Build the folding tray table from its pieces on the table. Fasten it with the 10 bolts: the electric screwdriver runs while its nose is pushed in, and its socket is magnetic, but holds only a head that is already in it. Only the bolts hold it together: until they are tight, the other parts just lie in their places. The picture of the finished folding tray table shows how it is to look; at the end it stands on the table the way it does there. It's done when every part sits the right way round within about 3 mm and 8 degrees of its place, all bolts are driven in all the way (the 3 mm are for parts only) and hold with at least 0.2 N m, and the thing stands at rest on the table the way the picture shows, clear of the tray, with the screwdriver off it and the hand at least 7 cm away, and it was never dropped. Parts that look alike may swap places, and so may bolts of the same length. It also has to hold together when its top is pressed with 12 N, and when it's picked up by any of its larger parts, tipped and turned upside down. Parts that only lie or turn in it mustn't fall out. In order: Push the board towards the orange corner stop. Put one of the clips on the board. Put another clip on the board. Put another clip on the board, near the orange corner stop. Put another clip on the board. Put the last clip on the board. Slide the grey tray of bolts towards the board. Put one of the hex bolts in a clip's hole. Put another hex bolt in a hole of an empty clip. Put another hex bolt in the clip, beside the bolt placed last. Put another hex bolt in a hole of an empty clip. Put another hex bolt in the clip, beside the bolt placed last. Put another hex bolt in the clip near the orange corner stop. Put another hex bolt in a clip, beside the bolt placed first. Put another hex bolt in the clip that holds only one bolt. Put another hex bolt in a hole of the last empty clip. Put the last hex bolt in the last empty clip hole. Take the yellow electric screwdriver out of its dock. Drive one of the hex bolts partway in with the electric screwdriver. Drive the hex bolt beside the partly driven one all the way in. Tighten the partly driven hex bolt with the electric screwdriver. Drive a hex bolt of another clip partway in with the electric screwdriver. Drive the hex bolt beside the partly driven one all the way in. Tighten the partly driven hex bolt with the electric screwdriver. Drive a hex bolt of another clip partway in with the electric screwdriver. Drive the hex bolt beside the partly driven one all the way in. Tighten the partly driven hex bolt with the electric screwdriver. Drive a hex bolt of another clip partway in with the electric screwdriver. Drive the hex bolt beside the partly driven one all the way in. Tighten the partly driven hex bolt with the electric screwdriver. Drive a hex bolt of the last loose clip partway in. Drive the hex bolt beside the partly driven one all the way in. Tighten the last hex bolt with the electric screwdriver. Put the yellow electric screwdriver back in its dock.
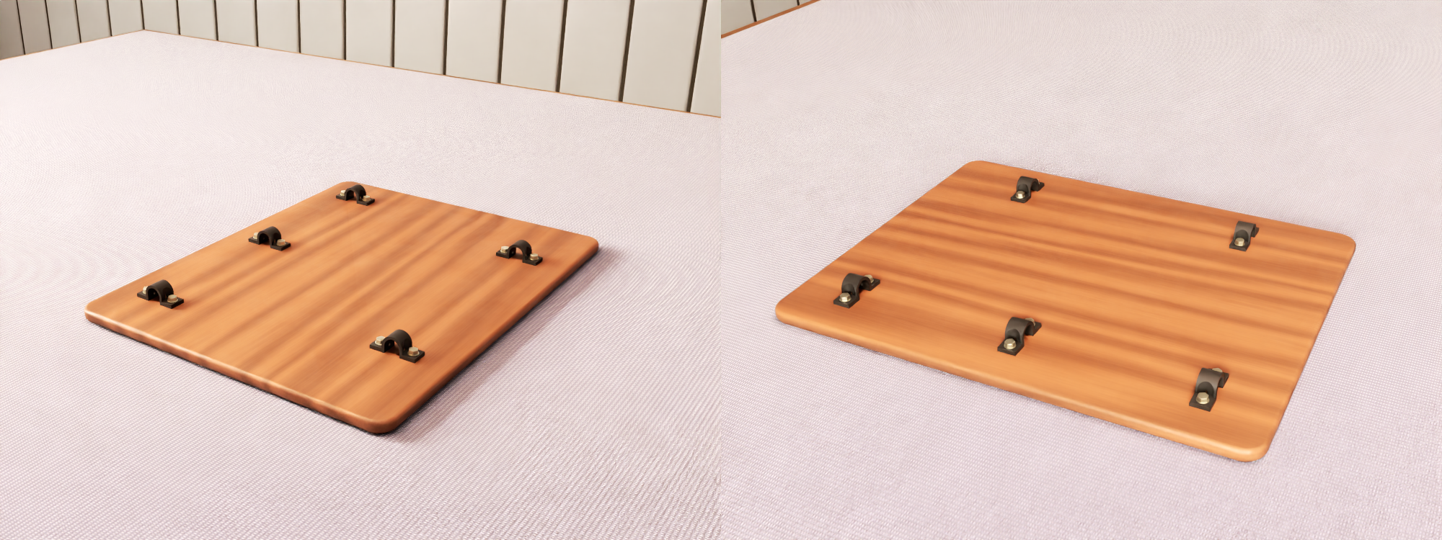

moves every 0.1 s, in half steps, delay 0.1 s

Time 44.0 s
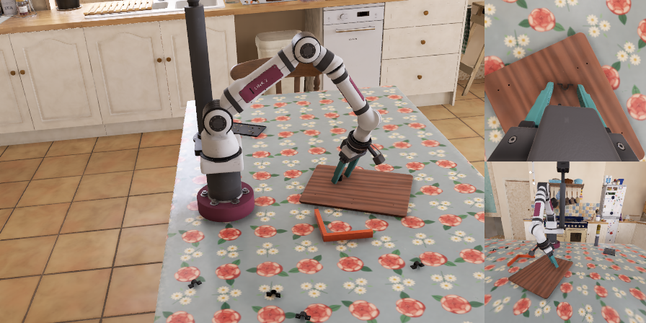C527 R564703601476591533580500561048

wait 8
R500500500500500500460
R500500500500500500460
R500500500500500500460
R500500500500500500460
R500500500500500500468
hold
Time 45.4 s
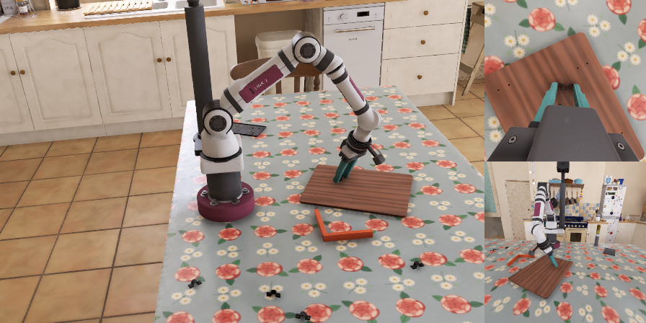C527 R564703601476591533580500561031

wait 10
R500498500
R500494500
R500486500
R499476494496498499500
R497472484488496500500
R495474466476496501500
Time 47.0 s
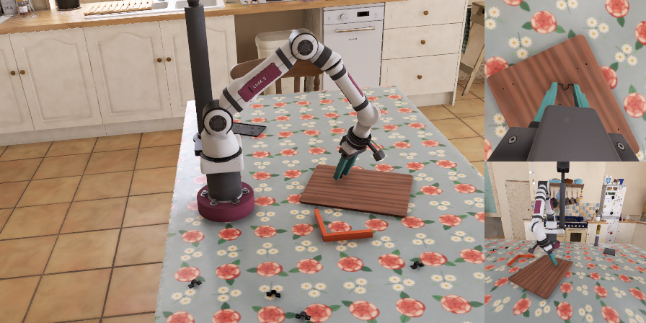C527 R563699600476592531579500561031

R495478446463494497500
R503482426449490492500
R517482415440488486500
R534480416436488476500
R548476425439488470500
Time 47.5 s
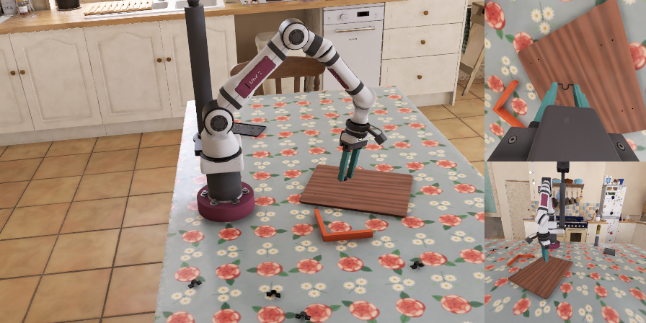C527 R566693582486598486576520562031

R561472439445484462500
R570470455453482459500
R579472476461478457500
R586476499466472456500
R586484523475468456500
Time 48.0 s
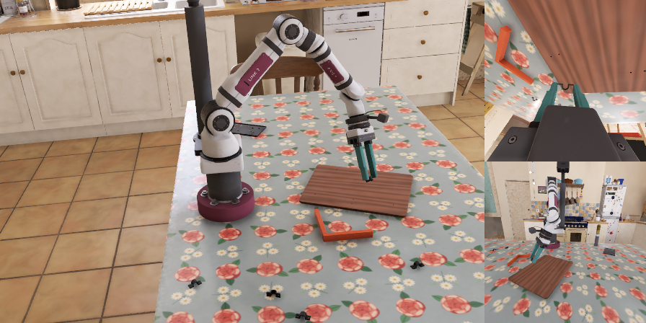C527 R582687572519586453573520565031

R583494546485464458500
R573506567495460464500
R558520582500458471500
R539534590506460478500
R524544587509464484500
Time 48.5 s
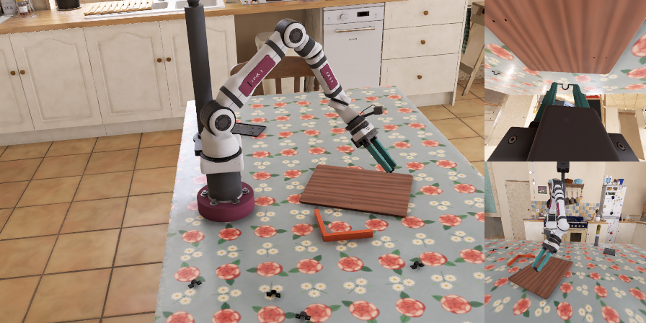C527 R600688587558570458553506585031

R513548573509472492500
R505546554505480497500
R500538531504488499500
R498528513
R498516502
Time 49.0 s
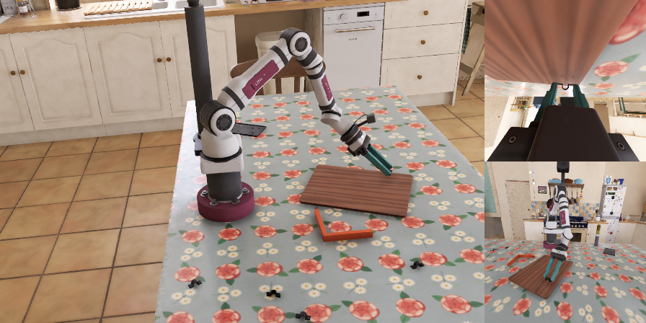C527 R602699601568568473537499593031

R500510500
hold
R500502500500498500500
hold
hold
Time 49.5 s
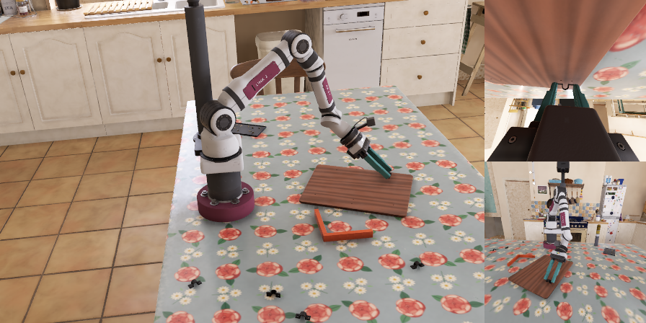C527 R602701601569568474536499593031

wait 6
R500502500
hold
R502502500
hold
R500502500
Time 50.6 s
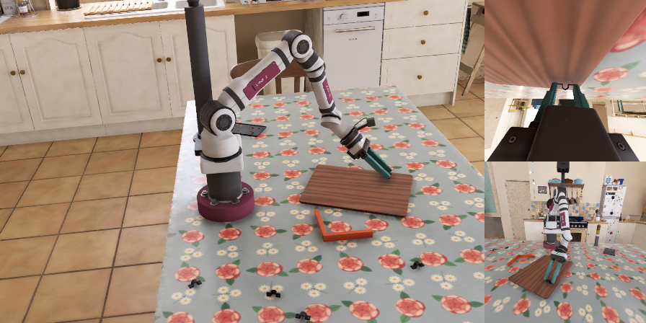C527 R602701601569568474536499593031

R500502500
R500504500
hold
R502502500
hold
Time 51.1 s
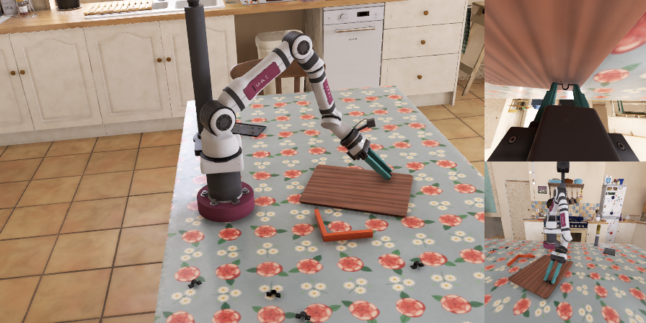C527 R602702601569568474536499593031

R500502500
R500502500
hold
R502502502
hold
R500504500
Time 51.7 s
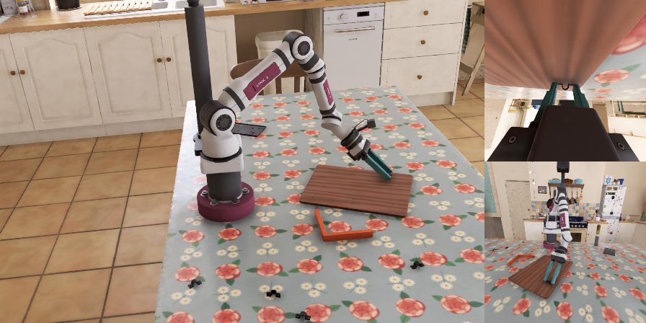C527 R602702601569568474536499593031

hold
R500502500
hold
hold
hold
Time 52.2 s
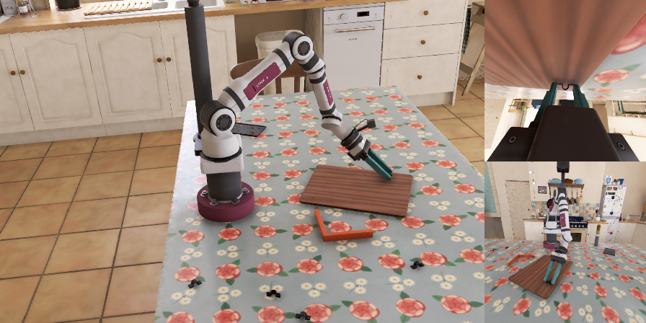C527 R602702601569568474536499593031

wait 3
R500502500500500500514
R500502500500500500508
hold
hold
R500498500
R500494500
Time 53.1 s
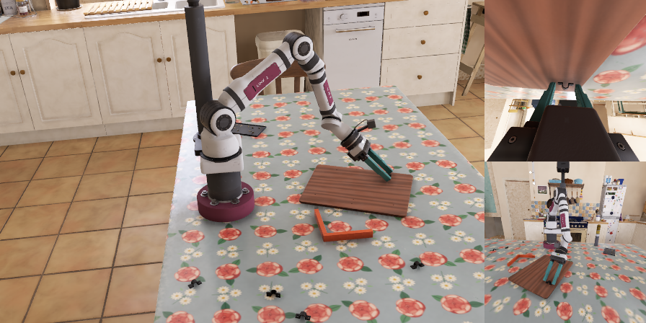C527 R602703601569568474536499593039

R500488500
R500482500
R500480500
R500482500
R500488500
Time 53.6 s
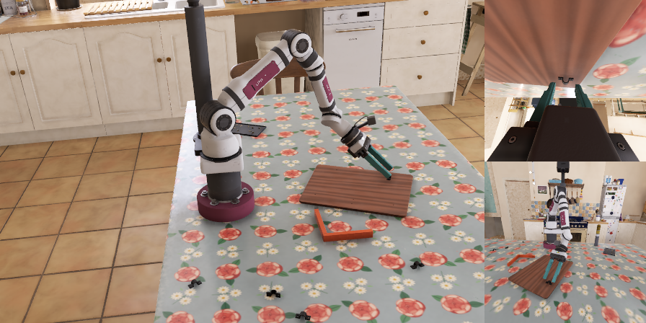C527 R602699601569568474536499593039

hold
hold
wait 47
R501498496500502502500
R502496491500506502500
R508494478501514504500
